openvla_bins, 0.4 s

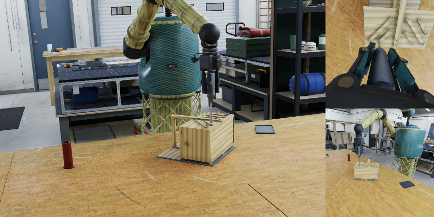R 203 -83 1679, 5 97 23, 70 -19 69, 32. Base. Camera 626, -5 -97 -22

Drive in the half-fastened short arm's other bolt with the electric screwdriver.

128 129 128 128 128 128 52 128 128 128
